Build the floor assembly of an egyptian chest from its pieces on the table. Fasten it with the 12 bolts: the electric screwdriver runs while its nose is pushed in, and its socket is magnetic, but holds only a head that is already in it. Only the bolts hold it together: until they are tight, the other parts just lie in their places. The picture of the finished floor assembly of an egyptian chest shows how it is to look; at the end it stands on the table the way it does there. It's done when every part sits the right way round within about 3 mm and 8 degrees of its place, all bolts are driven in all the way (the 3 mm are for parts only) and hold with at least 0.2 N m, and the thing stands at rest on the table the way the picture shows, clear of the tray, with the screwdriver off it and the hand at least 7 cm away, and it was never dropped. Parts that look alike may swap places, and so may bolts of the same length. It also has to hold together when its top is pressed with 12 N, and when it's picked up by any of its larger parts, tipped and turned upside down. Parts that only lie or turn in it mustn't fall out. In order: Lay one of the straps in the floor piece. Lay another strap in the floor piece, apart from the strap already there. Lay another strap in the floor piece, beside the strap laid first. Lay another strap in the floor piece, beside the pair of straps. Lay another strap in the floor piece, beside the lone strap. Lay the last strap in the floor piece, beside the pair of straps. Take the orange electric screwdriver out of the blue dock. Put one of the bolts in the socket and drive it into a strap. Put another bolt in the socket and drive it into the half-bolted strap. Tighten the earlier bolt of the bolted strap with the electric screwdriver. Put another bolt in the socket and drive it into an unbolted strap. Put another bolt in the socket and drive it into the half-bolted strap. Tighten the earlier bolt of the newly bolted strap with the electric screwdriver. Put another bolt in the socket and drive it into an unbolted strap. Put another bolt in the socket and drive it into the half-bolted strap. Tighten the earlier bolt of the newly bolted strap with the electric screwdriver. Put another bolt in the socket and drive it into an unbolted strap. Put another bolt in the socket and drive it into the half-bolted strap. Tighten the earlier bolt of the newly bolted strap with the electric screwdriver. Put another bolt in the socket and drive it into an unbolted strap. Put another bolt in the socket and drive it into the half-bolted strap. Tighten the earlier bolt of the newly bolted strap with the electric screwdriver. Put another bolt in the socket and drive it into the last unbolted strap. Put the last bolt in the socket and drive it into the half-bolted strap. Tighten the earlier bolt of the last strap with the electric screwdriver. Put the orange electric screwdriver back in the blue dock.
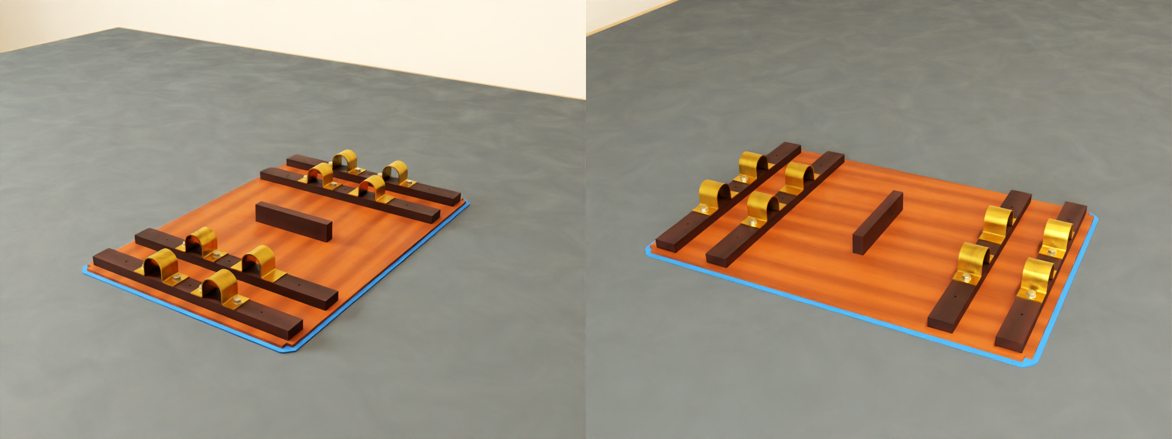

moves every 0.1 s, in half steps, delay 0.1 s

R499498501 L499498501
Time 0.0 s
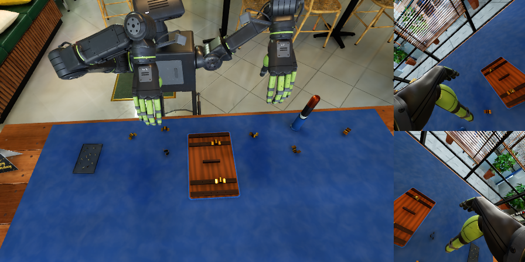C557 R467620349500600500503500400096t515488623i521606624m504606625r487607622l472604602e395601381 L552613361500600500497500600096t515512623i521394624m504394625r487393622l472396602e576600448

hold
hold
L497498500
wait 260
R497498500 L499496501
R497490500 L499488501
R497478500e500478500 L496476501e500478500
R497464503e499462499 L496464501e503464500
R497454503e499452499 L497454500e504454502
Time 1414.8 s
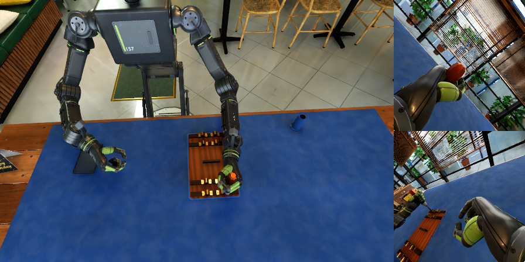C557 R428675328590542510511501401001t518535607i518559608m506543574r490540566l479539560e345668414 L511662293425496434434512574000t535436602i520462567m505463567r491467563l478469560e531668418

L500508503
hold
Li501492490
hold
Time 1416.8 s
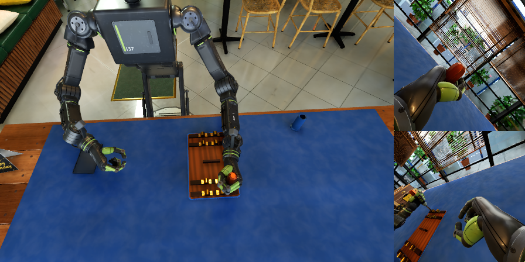C557 R428675328590542510511501401001t518535607i518559608m506543574r490540566l479539560e345668414 L511662293425496434434512574000t535436602i520462567m505463567r491467563l478469560e531668418

L504498502499494501500
L504494502499492501500
L504490502499492501500
L503486503
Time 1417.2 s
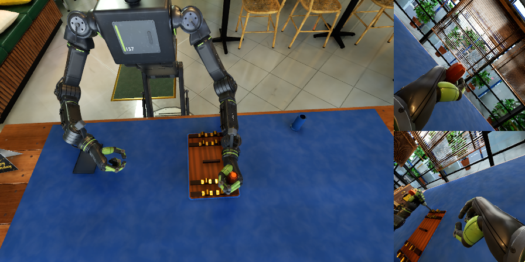C557 R428675328590542510511502401001t518535607i518559608m506543574r490540566l479539560e345668414 L512662293428495431431511571000t535436602i520462567m506463567r491467563l478469560e530669418

L500482503
L498480504
hold
hold
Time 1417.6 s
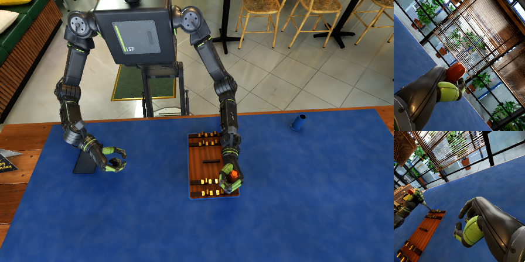C557 R428675328590542510511502401001t518535607i518559608m506543574r490540566l479539560e345668414 L512659293429494430430512571000t535436602i520462567m506463567r491467563l478469560e530669419

Li501492490
hold
hold
hold
hold
hold
L499496501
hold
hold
hold
Lm499490493
hold
hold
hold
hold
hold
hold
hold
hold
hold
hold
hold
Lm500490493
hold
hold
hold
hold
hold
hold
hold
Lr499488492
hold
hold
hold
hold
hold
Li500492490
hold
Lr498489492
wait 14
Lm499490493
hold
hold
Li501492490
hold
hold
hold
hold
hold
hold
hold
Ll499492487
hold
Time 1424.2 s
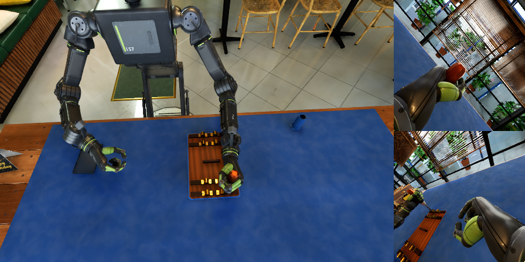C557 R428675328590542510511502401001t518535607i518559608m506543574r490540566l479539560e345668414 L512660293429494430430511571000t535436602i520462567m505464567r491467563l478469560e530669419

hold
hold
Ll500491488
hold
Lm500490493
Ll500491488
hold
hold
hold
hold
Lm500489494
hold
Ll501491488
hold
hold
Ll500491488
hold
Lm499490493
hold
Li500491490
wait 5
Ll500491489
hold
hold
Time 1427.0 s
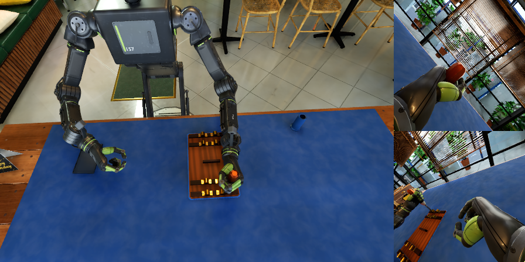C557 R428675328590542510511502401001t518535607i518559608m506543574r490540566l479539560e345668414 L512660293429494430430511571000t535436602i520462567m505463567r491467563l478469560e530669419

hold
hold
hold
hold
Ll499491488
hold
Li501492490
hold
hold
hold
hold
hold
Ll500491488
hold
hold
hold
hold
hold
hold
hold
hold
hold
Lr499488492
hold
hold
hold
hold
Ll501491488
hold
Lm500490493
Lr498489492
Ll500491488
hold
hold
hold
hold
hold
hold
hold
hold
Ll499492488
hold
hold
hold
hold
Lm499490493l500491488
hold
hold
hold
hold
hold
hold
hold
hold
Ll501491488
hold
hold
hold
hold
Ll500491488
hold
hold
hold
hold
Lm500490493
hold
hold
hold
Ll499492488
hold
hold
hold
hold
Ll500491488
hold
Li500491490
hold
Ll500491488
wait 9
Ll501491488
hold
hold
hold
hold
hold
Ll500491488
Li501492490
hold
hold
hold
Lm499489494
hold
hold
R494498503499500501500t500496500i499504500 L499494501l499492488
R486494502498500504500 L499488501
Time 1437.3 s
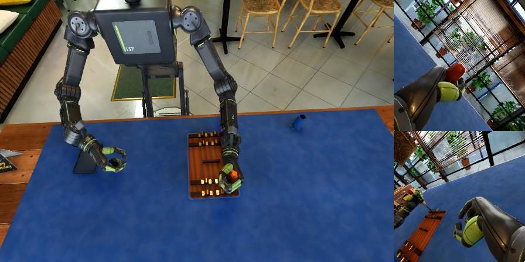C557 R428675328590542510511502401001t518535607i518559608m506543574r490540566l479539560e345668414 L512660293429494430430511571000t535436602i520462567m505463567r491467563l478469560e530669419

R472490502498500510500t500493501i499507500 L500480503
R453484503498498518500 L505470509501498499500
R438480504497498525500t499493500i499507500 L515464516501496499500
R422476505495498532500t499495499 L533460526501492499500m500490493l500491488
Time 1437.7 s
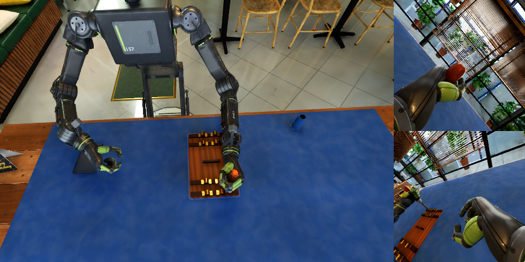C557 R420674328585552510511501401012t518528607i517567608m506543574r490540566l479539560e338663414 L513655294429494429429511570000t535436602i520462567m505463567r491467563l478469560e534667420

R411476505495496535500t499493501i499506500 L547460538500490497500
R408474505496496537500t499495500 L564464550500486497500
R408476505495496538500i500503499 L575470558501482499500
R409476503495496538500 L581474561499482499500
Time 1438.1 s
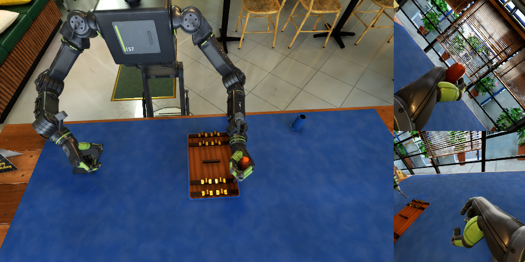C557 R403670329571570510513501401022t516521608i516573608m506543574r490540566l479539560e330655414 L523649301435495424424512564000t535436602i520462567m506463567r491467563l478469560e542665427

R409476503495496538500t500499499 L581474561499482499500l500491488
R409476503495498538500 L581476561500482497500
R407476503495498538500 L585476563500482497500
R408476505493496537500 L585478563499482499500
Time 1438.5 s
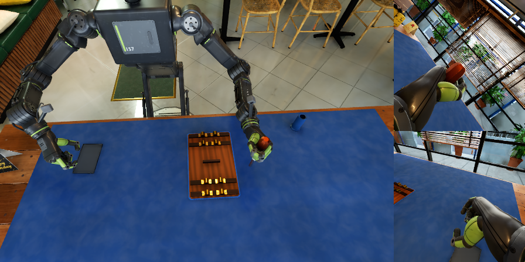C557 R380666329544589507515501401024t516519606i517574607m506543574r490540566l479539560e320642416 L543644315447496415415512552000t535436602i520462567m506463567r491467563l478469560e550663444

R408476505493496537500 L583478562500480500500
R408476505495496538500 L583480562501480499500l501491488
R412478503493498537500 L585482563500480497500m499490493
R426482504494498531500 L585484563499480499500
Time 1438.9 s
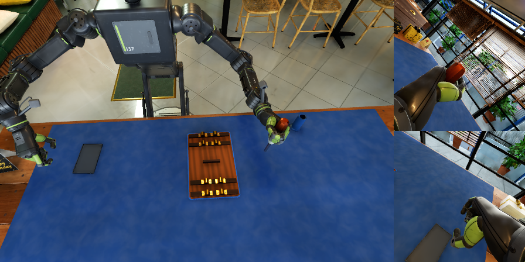C557 R359661330518598504517501402024t516519606i517574607m506543574r490540566l479539560e315634419 L562640328460496408409513539000t535436602i520462567m506463567r491467563l478469560e553661456

R440486504495498527500 L585486563499480499500
R456490503497498520500 L585486563501480499500
R474494502498498510500 L586486564501480499500
R489496503498500504500 L586486564499480499500
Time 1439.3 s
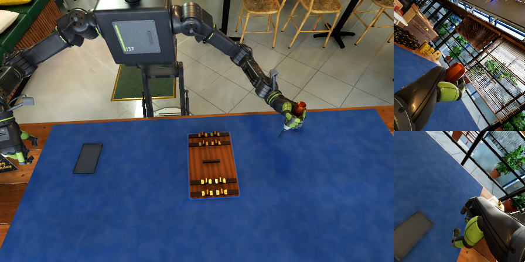C557 R347659330502600501519501402024t516519606i517574607m506543574r490540566l479539560e313632420 L578638339472496404405513527000t535436602i520462567m505463567r491467563l478469560e553659464

R494498503 L586490564499480499500l500492488
L585490563501480499500m500490493
L582492563501482499500
L578494559500482500500
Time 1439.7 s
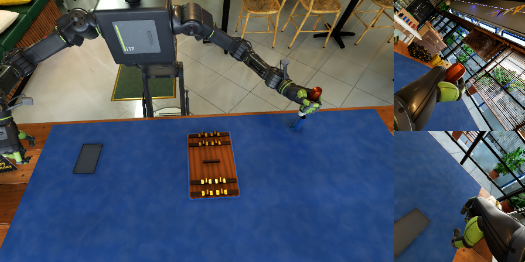C557 R346659330500600500519500402024t516519606i517574607m506543574r490540566l479539560e313631421 L598636353486496401402514513000t535436602i520462567m505463567r491467563l478469560e553658472

L569500553500482500500
L554504542501486499500
L536506529501490499500
L519504515
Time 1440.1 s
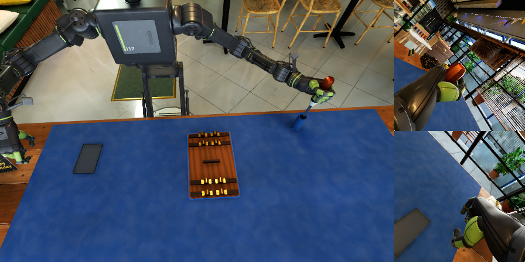C557 R346659330500600500519500402024t516519606i517574607m506543574r490540566l479539560e313631421 L613636364498496400401515502000t535436602i520462567m506463567r491467562l478469560e552657475

L507502507
hold
L497498500
hold
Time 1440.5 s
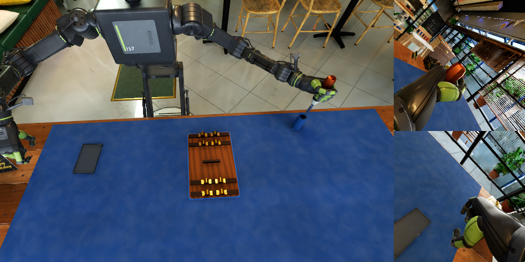C557 R346659330500600500519500402024t516519606i517574607m506543574r490540566l479539560e313631421 L616638366500495400401515499000t535436602i520462567m506463567r491467562l478469560e551659475

hold
L499496501
hold
Li500491491
hold
hold
hold
hold
hold
hold
hold
Li501492490l500492488
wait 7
Lm499490494
hold
hold
hold
hold
hold
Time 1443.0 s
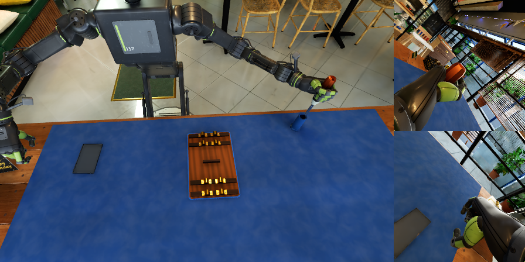C557 R346659330500600500519500402024t516519606i517574607m506543574r490540566l479539560e313631421 L616638366500495400401515499000t535435602i520462567m505463567r491467563l478469560e551659475

hold
hold
Lm500490493
Ll500491488
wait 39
Lm500490494
hold
hold
hold
hold
hold
hold
Lm499490494
hold
Lr499489492l501491488
hold
hold
hold
hold
Lm500490493l500491488
hold
hold
hold
hold
hold
hold
Lm499490493
Ll499492488
hold
Lr498489493
hold
hold
hold
hold
hold
Ll501491488
hold
hold
hold
hold
hold
hold
hold
Lm500490494
Li500492490
hold
Lr499489492
Ll500492488
hold
Lr498489492
hold
hold
hold
hold
Lm500490493
Li501492490
hold
hold
hold
hold
Lm499490493
hold
hold
hold
hold
hold
hold
hold
hold
hold
hold
Lm500490494
hold
Li500492490
L497500503
L496508501
L494518503
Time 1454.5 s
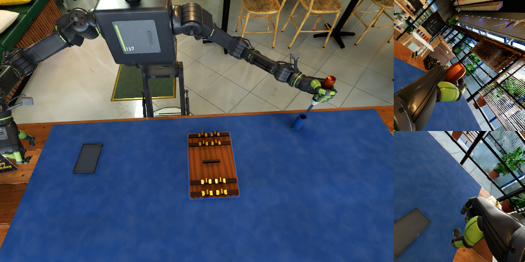C557 R346659330500600500519500402024t516519606i517574607m506543574r490540566l479539560e313631421 L616639366500495400401515499000t535435602i520462567m506463567r491467562l478469560e550659475

L494526503501498501500
L494534503
L496540501
L499544501
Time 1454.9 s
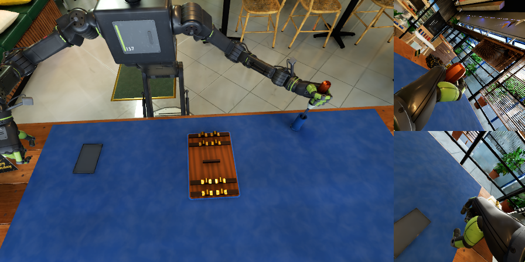C557 R346659330500600500519500402024t516519606i517574607m506543574r490540566l479539560e313631421 L615646366501495400401514498000t535435602i520462567m506463567r491467562l478469560e547663474

L499544501
L497542500m499490493
L499538501
L499530501
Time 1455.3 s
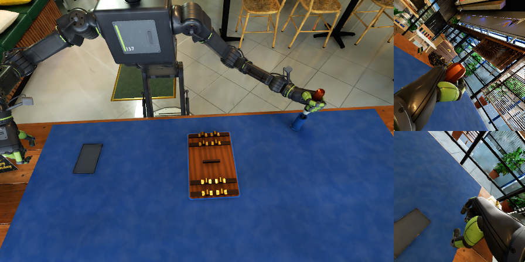C557 R346659330500600500519500402024t516519606i517574607m506543574r490540566l479539560e313631421 L615656366501495400401514499000t535435602i520462566m505463567r491467562l478469560e542669470

R499498501 L499522501
L497516500
L497512500i501492490
L499512501l500491488
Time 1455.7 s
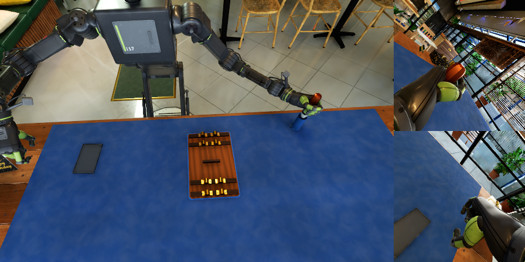C557 R346659330500600500519500402024t516519606i517574607m506543574r490540566l479539560e313631421 L615661366501495400401514498000t535435602i520462566m505463567r491467562l478469560e539672467

L499508501
L499504501
L499502501
Lr499488493
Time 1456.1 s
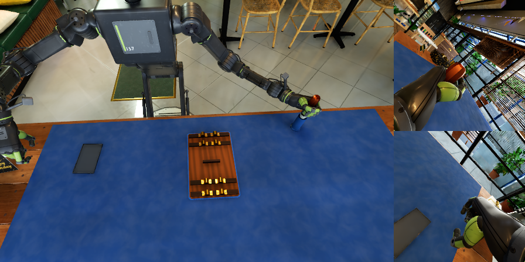C557 R346659330500600500519500402024t516519606i517574607m506543574r490540566l479539560e313631421 L615663366501495400401514499000t535435602i520462566m505463567r491467562l478469560e538673467

hold
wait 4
L499498501500500500500i500498499m500499499r499499499l500495495
Lt499501502i500501504m500499500
Lt499515513i500503524m500499514r500500503l500496496
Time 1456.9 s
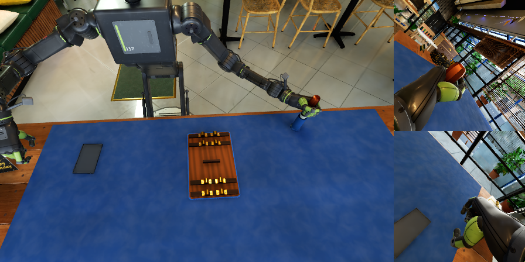C557 R346659330500600500519500402024t516519606i517574607m506543574r490540566l479539560e313631421 L615664366500496400401515499000t535436602i520462568m505464568r491468564l478469562e538673467

Lt494538523i501481551m500482541r499495527l501499509
Lt486561519i502443553m499449553r497469552l498485536
Lt483556508i502436532m499441540r497439551l494451545
Lt488537499i500456505m499450515r498432528l493431527
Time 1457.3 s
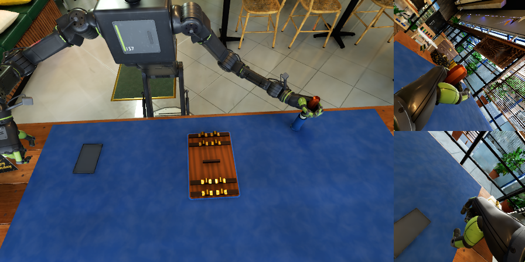C557 R346659330500600500519500402024t516519606i517574607m506543574r490540566l479539560e313631421 L615663366500496400401514499040t526484627i522426626m505433619r489453607l477463589e538672467

Lt492518496i499483497l497445503
Li499492497m500488499r500483498l500474493
Lt498504499r500494498l502492496
Li500497499
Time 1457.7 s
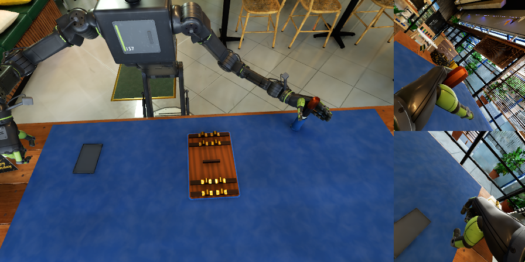C557 R346659330500600500519500402024t516519606i517574607m506543574r490540566l479539560e313631421 L615663366500496400401514499096t516510624i521397625m504396625r488396623l471399604e538672467

Lt500501500i500501501l501498499
Li500501501
L497498503i500500501
L498498510
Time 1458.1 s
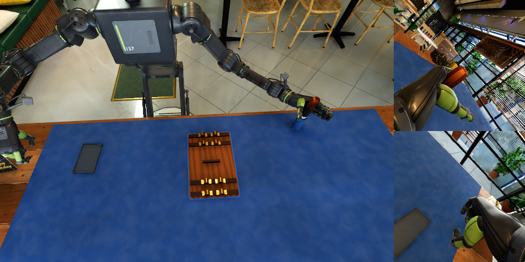C557 R346659330500600500519500402024t516519606i517574607m506543574r490540566l479539560e313631421 L615664366500496400401514499096t515512623i521395625m504394625r487393621l472396602e538672467

L500500520
L501502530
L499498542
L500496555
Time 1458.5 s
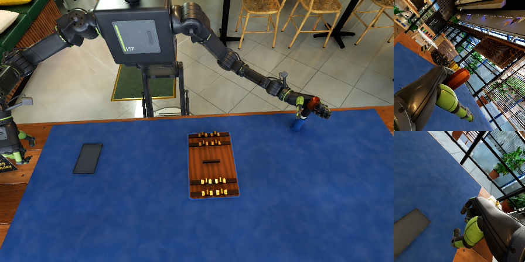C557 R345659330500600500519500402024t516519606i517574607m506543574r490540566l479539560e313631421 L615664370500496400401514499096t515512623i521396625m504394625r487393621l472396602e538672470

L500494566
L501492576
L501490576
L501490574e483488549
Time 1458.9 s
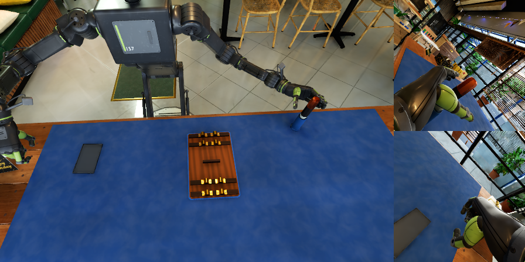C557 R346659330500600500519500402024t516519606i517574607m506543574r490540566l479539560e313631421 L615663384501496400401514499096t515512623i521396625m504394625r487393621l472396602e536670482

L500492555
L501494535
L500496520
hold
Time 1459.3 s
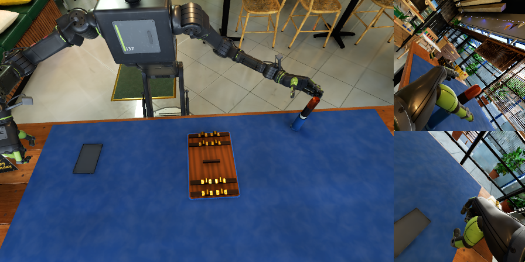C557 R345659330500600500519500402024t516519606i517574607m506543574r490540566l479539560e313631421 L615661396501496400401514499096t515512623i521396625m504394625r487393621l472396602e533667490

L499500501
hold
hold
L500498500
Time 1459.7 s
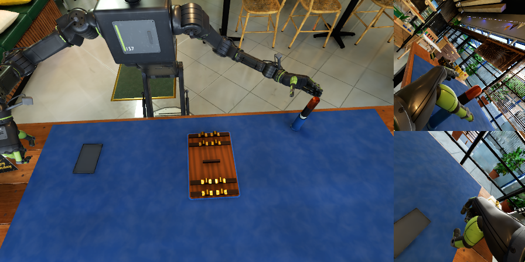C557 R346659330500600500519500402024t516519606i517574607m506543574r490540566l479539560e313631421 L615661397501496400401514499096t515512623i521396625m504394625r487393621l472396602e532667491

hold
hold
hold
hold
